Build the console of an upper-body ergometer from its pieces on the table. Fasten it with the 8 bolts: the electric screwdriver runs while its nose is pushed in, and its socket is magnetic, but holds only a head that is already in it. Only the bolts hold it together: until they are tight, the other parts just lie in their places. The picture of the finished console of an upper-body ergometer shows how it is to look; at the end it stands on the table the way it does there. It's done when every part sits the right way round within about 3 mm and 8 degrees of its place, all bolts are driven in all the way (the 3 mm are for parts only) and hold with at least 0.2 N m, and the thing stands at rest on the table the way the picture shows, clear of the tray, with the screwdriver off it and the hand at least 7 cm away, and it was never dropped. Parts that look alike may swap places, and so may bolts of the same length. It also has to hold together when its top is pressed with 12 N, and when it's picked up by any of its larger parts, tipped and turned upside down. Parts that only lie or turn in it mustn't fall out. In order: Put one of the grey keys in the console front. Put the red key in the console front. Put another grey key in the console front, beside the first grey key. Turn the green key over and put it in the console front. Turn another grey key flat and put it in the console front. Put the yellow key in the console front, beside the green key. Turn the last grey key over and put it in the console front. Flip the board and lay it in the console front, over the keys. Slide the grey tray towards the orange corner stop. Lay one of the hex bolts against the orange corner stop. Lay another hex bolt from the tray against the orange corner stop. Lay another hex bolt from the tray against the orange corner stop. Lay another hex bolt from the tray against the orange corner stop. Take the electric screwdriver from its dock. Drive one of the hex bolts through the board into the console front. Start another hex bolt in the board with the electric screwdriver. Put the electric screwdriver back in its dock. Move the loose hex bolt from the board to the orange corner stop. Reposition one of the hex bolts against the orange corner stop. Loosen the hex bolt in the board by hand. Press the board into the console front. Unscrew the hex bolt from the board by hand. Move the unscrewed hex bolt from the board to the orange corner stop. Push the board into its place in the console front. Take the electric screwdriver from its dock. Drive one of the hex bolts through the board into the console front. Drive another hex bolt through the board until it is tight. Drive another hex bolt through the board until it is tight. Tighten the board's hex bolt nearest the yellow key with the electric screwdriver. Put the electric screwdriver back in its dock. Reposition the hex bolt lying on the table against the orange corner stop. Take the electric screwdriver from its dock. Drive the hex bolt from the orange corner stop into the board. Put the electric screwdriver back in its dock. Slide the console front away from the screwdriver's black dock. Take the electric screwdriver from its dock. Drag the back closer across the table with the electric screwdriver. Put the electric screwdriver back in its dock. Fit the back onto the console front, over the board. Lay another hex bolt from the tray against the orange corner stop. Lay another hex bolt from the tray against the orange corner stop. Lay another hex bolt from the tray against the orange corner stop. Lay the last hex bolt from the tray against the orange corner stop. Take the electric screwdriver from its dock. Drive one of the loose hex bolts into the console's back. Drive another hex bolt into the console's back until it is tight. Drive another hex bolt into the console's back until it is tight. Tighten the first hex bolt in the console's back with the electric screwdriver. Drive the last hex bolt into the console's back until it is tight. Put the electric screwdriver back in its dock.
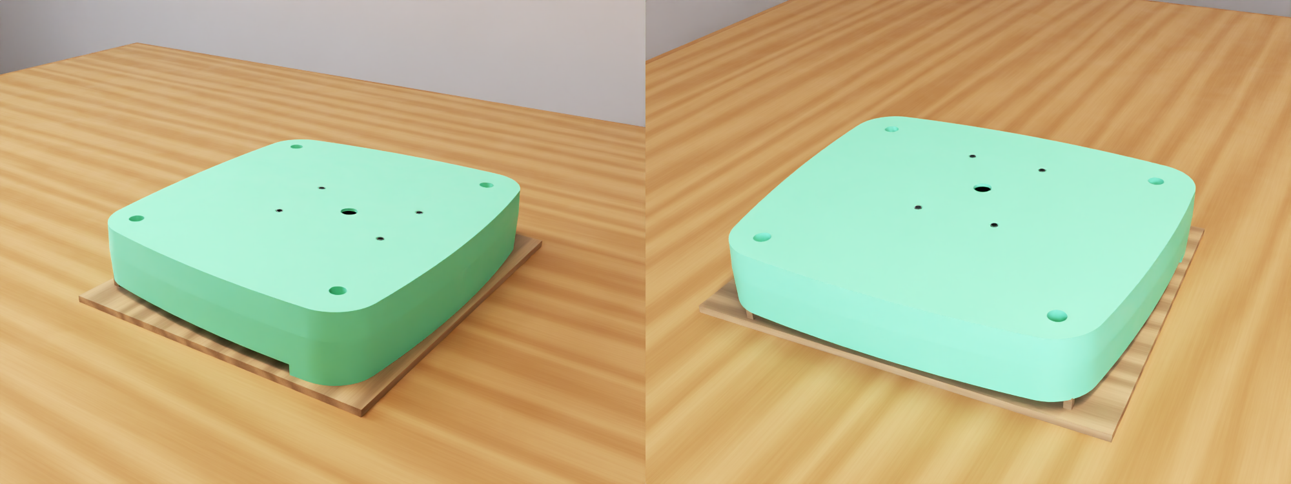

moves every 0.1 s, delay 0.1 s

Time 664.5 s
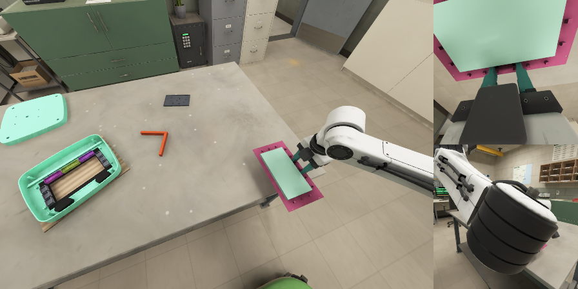C556 R578631313497600499465500594043e638564250 E480556

R500501499
hold
R500499500
hold
R500502500
R500510500
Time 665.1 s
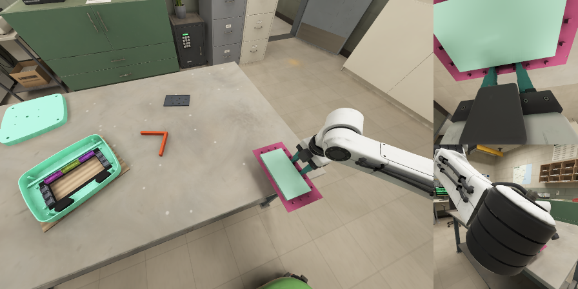C556 R579632313496600499465500594043e637565250 E480556

R500517500
R500521499
R500522499
R500520499
R500514500
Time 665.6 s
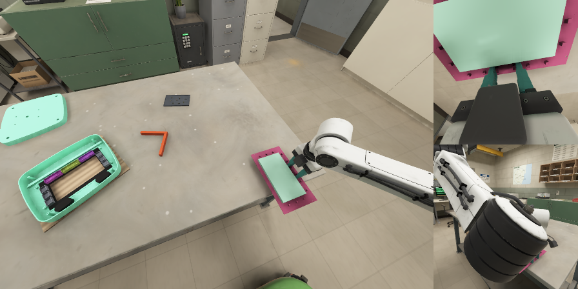C556 R579642313496600499466500594043e636569249 E480556

R500507500
R500501500
hold
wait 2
R500500500
R500502500
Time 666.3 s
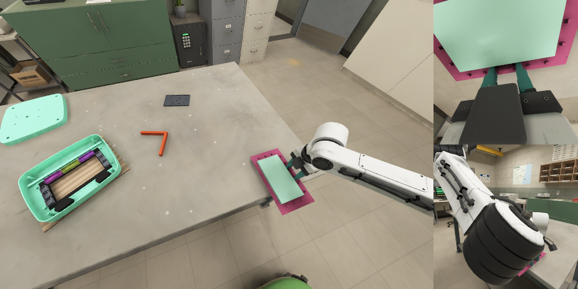C556 R579645313496600499465500594043e635571249 E480556

R500504500
R500504500
R499504499
R499504499
R500504499
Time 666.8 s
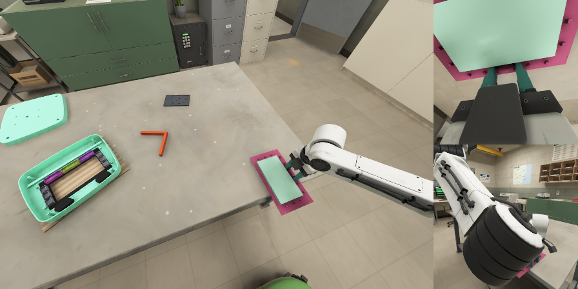C556 R579647313496600499465500594043e634572249 E480556

R500499500
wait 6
R500500500500500499514
R500500499500500499506
hold
hold
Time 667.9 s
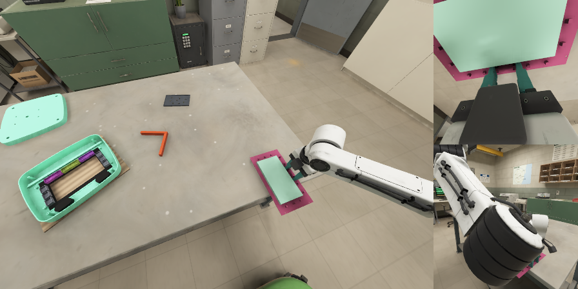C556 R579647313497600499466500594050e634572249 E480556

hold
hold
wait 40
R500493501
R500481501
R498474505501500497489
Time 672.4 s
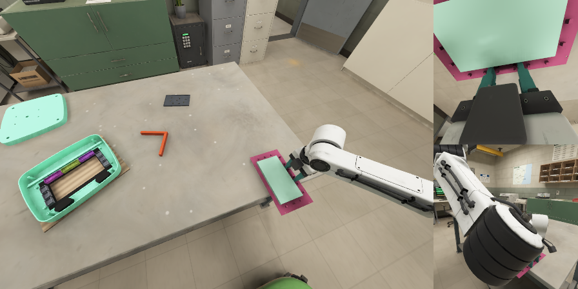C556 R579645313497600499466500594049e635570249 E480556

R495474512504501493500
R490475519506502489500
R486474524509503487500
R484472526510502486500
R482468526512502487500
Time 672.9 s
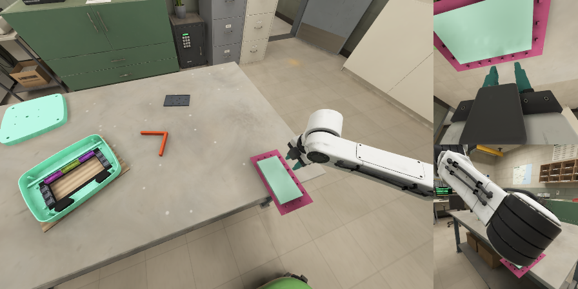C556 R575633320510599507468497595038e633567259 E480556

R479472525514502488500
R475483523516501489500
R471493522517500491500
R467497521518500493500
R464498520519499494500
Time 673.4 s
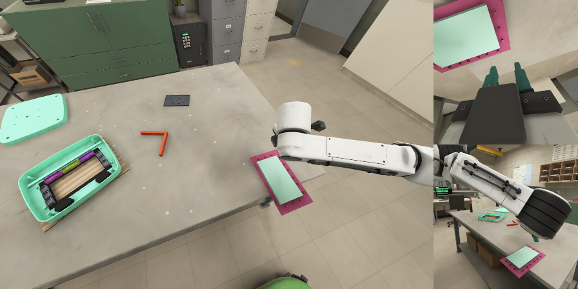C556 R561622334531589534468477592038e619567280 E480556

R462497517520498496500
R461496514520497498500
R458497510520496500500
R456497507520496502500
R455497505520495504500
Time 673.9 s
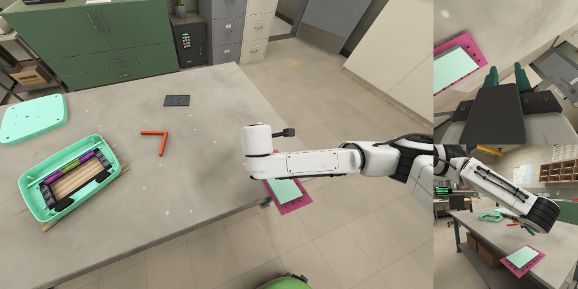C556 R540620341533570563463448577038e603573291 E480556

R455497502519494505500
R455497499518493506500e472509510
R456497496518493507500
R457497493517492509500
R457497489516491510500e480522494
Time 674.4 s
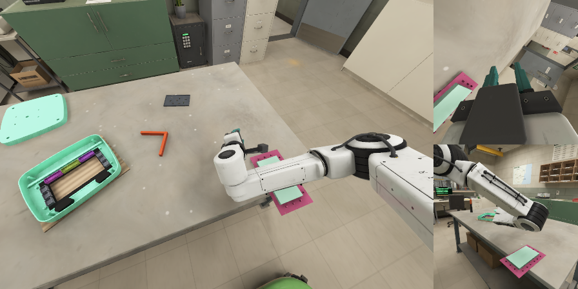C556 R517619341518548586463422551038e588579295 E480556

R457498485515490511500e483531483
R458500482514490512500e484535477
R458502480514489512500e485531477
R459503477513488513500
R460501473512488513500
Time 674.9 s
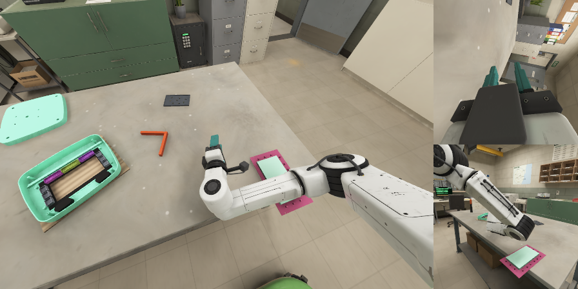C556 R495619332494525597475406523038e579593285 E480556

R462497470511488514500
R464493469510487514500
R470491472508488513500
R477492478506490510500
R486494486504494506500
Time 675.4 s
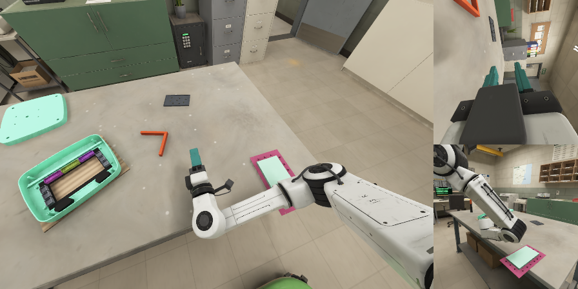C556 R477616317470504595496400503038e572597284 E480556

R494497494502497503500
hold
hold
hold
hold
B498498500
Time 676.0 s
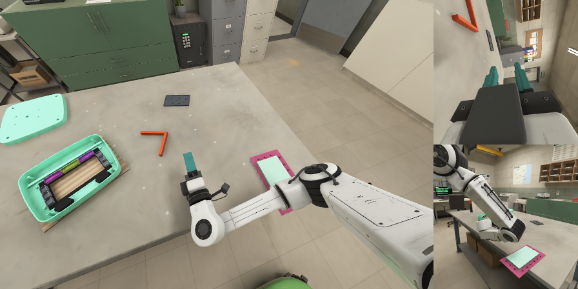C556 R475615314466500594500400500038e571597284 E480556

B495494500
B490490500
B486486500
B482481500
B478476500
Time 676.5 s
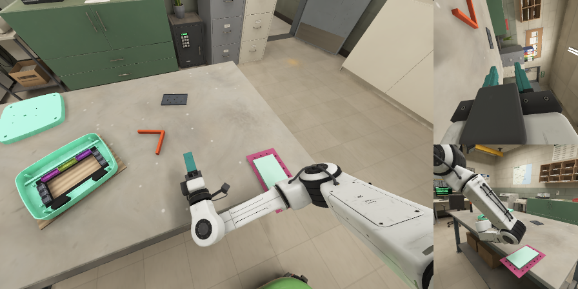C556 R477617314467500595500400500038e575598282 E480556

B474473500
R500499499 B470470500
B467466500
B465463500
B463461500
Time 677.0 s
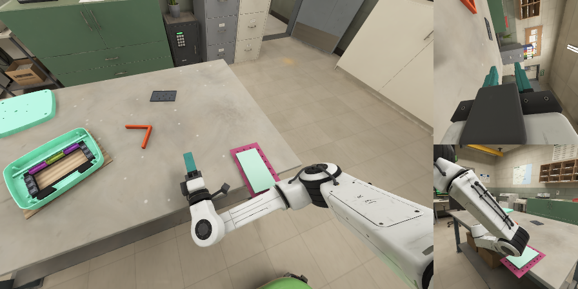C556 R479614311468500595500400500038e578595278 E480556

B461460500
B460459500
B460458500
B460458500
B460459500
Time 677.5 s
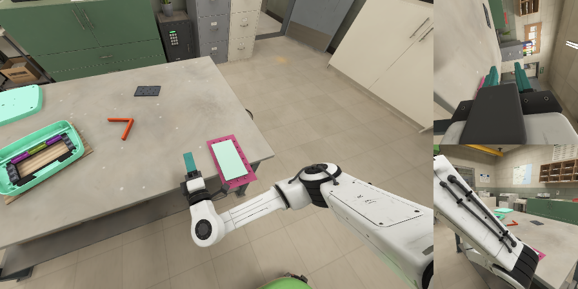C556 R479613312466500594500400500038e575595282 E480556

B461460500
B463461500
B465463500
B467466500
R500500500 B470469500
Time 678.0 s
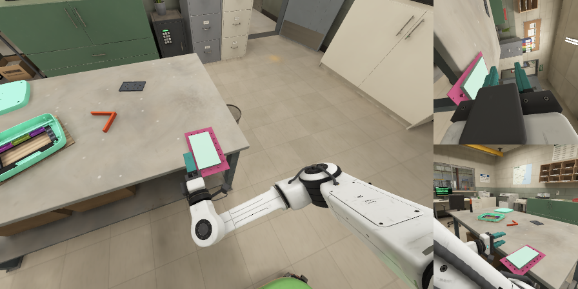C556 R480615312468500595500400500038e578597280 E480556

B474473500
B478477500
B481481500
B485485500
B490490500
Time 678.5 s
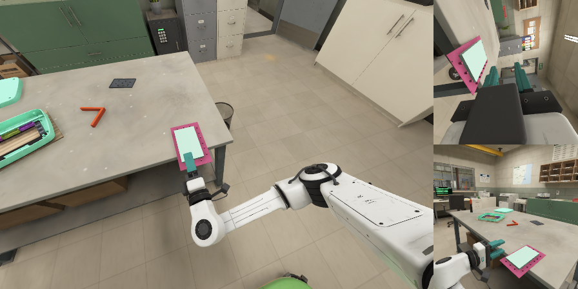C556 R478614316467500594500400500038e574596285 E480556

B495495500
hold
hold
hold
hold
hold
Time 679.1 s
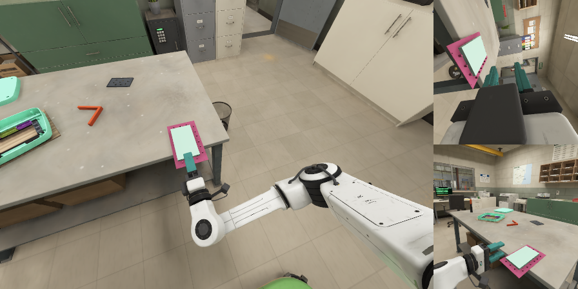C556 R476613316467500594500400500038e573594285 E480556

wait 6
R500505500
R500513501
R500524502
R500533502
R500538501
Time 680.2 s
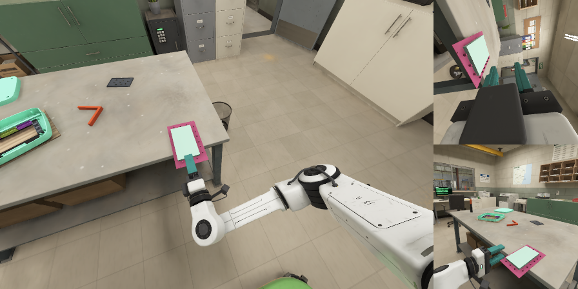C556 R476618316467500594500400500038e572595284 E480556

R499538502
R500532502
R501523501
R501513499
R500505499
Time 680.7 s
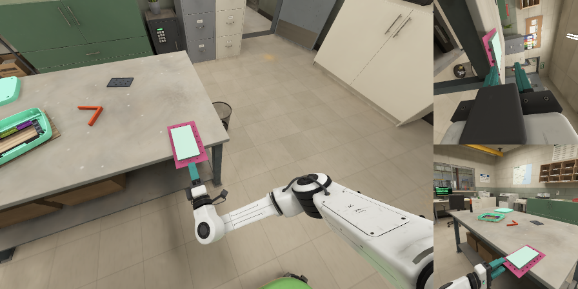C556 R477639316467500595500400500038e568603277 E480556

R500501500
hold
hold
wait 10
R500502501500500500503
R498509505
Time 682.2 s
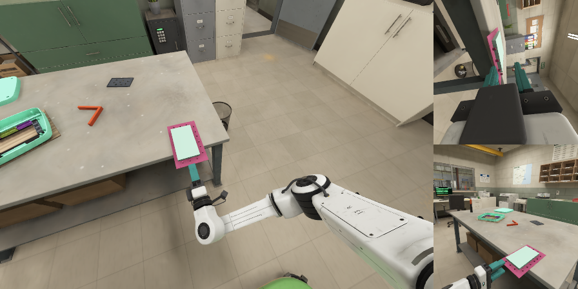C556 R477637317467500594500400500038e568600279 E480556

R496515510
R495514515
R494509519500499500495
R493504522
R492501523
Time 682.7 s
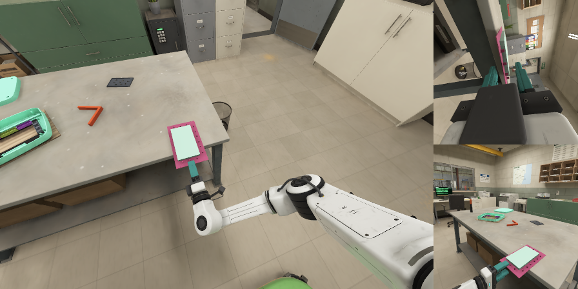C556 R474642326467500594500400500038e564600280 E480556

R491500523
R491500523e489494509
R492500521
R493499518
R495500514
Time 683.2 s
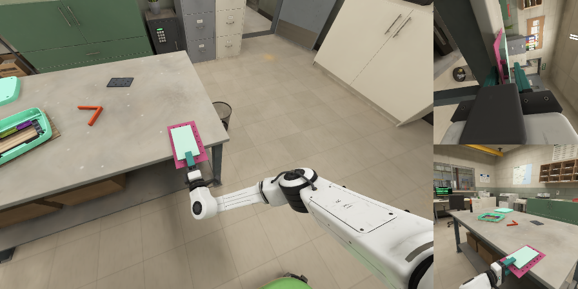C556 R469646336467500594500400500036e559601282 E480556

R496500510
R498500505
hold
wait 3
R500499500500500500464
hold
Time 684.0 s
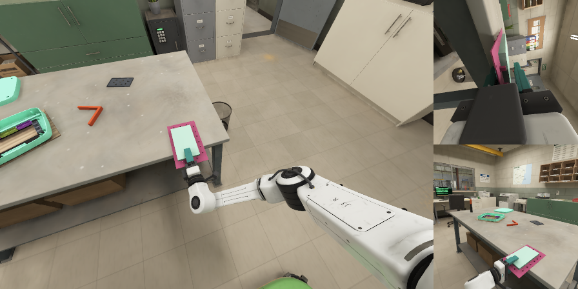C556 R468643340466500594500400500036e557597284 E480556

hold
hold
hold
hold
hold
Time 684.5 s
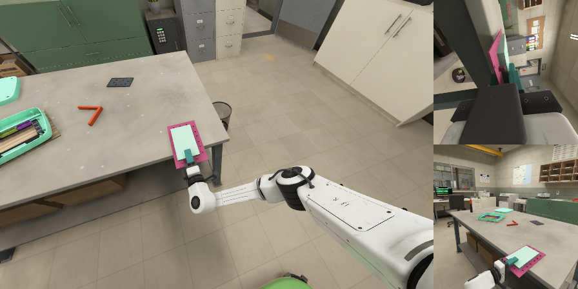C556 R468642340466500594501400500016e557597284 E480556

hold
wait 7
R500495500
R500486501
R500477501502500496500
R500473501505500492500
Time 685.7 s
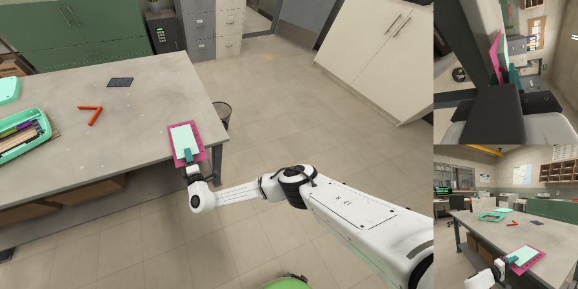C556 R468642339467501594499400501016e559600283 E480556

R500475500507500486500
R501480500508500480500e503487513
R501484499509500477500
R500486499510500476500
R500486499510500477500
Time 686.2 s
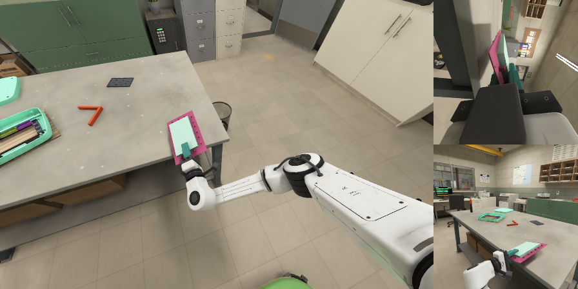C556 R468632338467501594468406489016e562594289 E480556

R499487500510500477500
R500488501510500476500
R500488500510500476500e496485513
R501489500509500477500
R499491500509500477500
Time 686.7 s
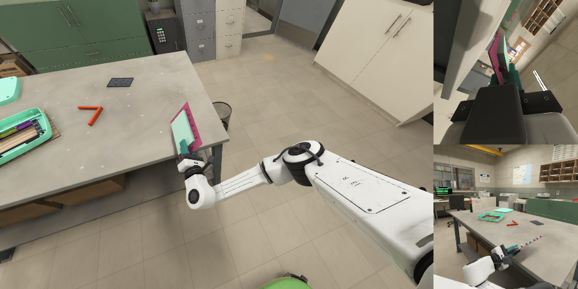C556 R468626338467500594432431476016e561588294 E480556

R500492501510500476500e498493506
R500494500510500476500e501497502
R500495500510500477500
R500495500509500477500e501499500
R500496499509500476500e502500500
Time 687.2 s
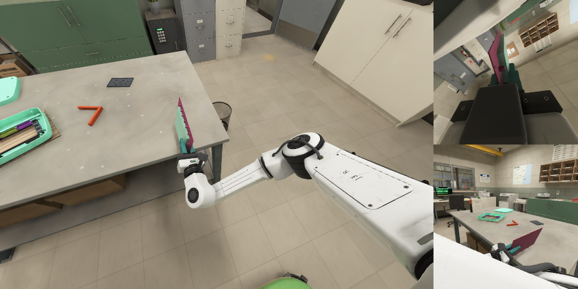C556 R468620340466499594410471467016e560581299 E480556

R500497499509500476500e501500501
R500498499510500476500e500501500
R500499500510500477500
R500501500510500477500e499500499
R499501500509500476500e500503498
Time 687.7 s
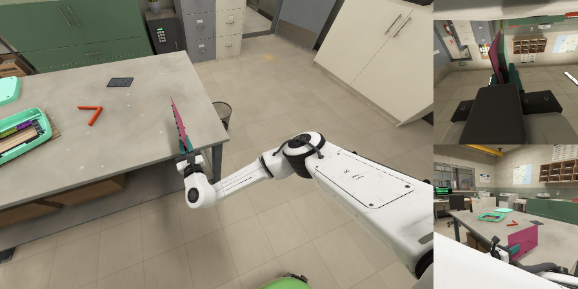C556 R468619340466499594408521467016e560580300 E480556

R500503500509501476500
R500503500509500477500e499503498
R500505500509500477500e500503497
R501506500509500476500e499503498
R500507500510500476500e499504497
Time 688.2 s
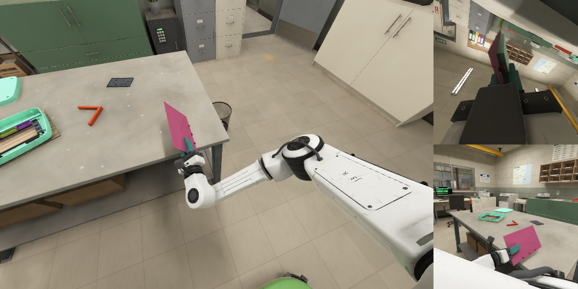C556 R468622340466500594427563473016e559582299 E480556

R500508499510500476500e499506495
R500510499509500476500e500508493
R500511499509500477500e499508493
R501511500509500477500e500509492
R500512500509500476500
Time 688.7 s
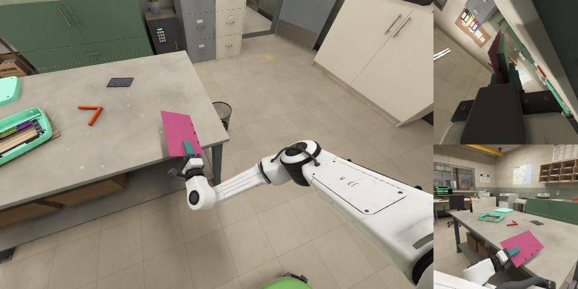C556 R468630338466500594457589485016e559588295 E480556

R500513500509500476500e496506495
R499513500509500477500e497509493
R501514500508500481500
R500515500506500486500
R500515500504500492500
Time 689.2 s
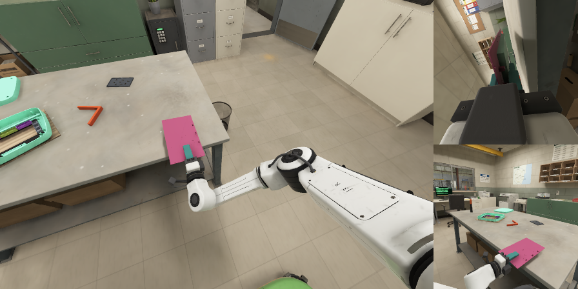C556 R468639339466500594497600499016e556592291 E480556

R500515500
R501510500
R501504500
R500500500
hold
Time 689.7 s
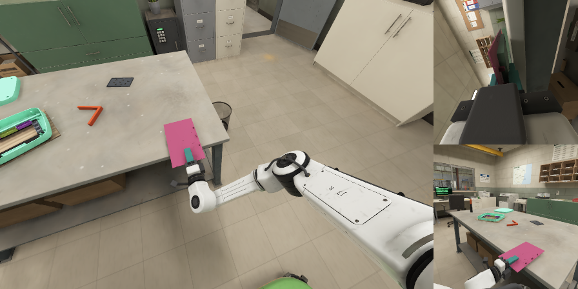C556 R468644339466500594500600500016e554593290 E480556

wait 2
R500500500
R500502499e502505494
R500503499
R501504499e502508492
R500504500
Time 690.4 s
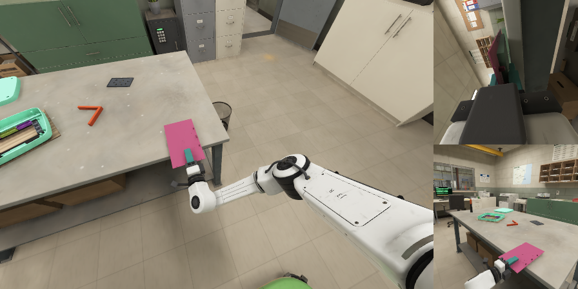C556 R468642340466500594500600500016e555592289 E480556

R500505500
R500504500
R500504499
R500499500
hold
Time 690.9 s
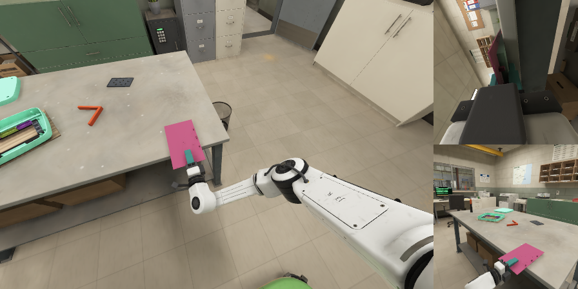C556 R468643340466499594500600501016e554593288 E480556

hold
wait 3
R500499499501500500520
R501499499500500500500
hold
hold
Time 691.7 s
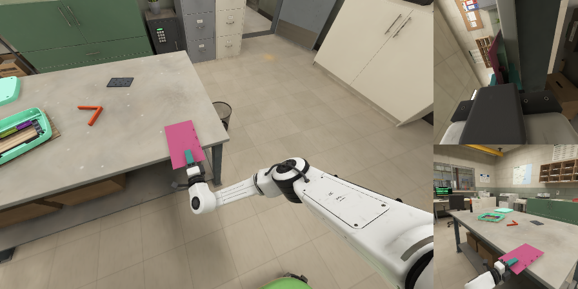C556 R468647338466501594500600499020e555597286 E480556

R500500500
hold
hold
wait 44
R501500498
R504500488
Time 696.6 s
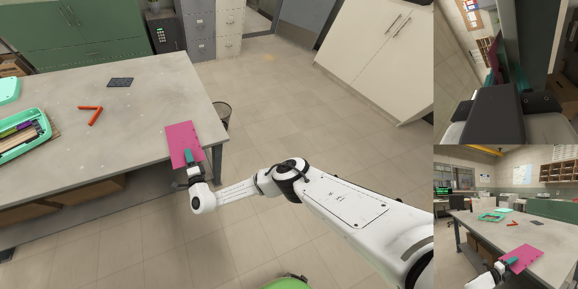C556 R468643340466500594500600500036e555593288 E480556

R508500476
R512500465
R514497460
R513487462
R511475471500501500503
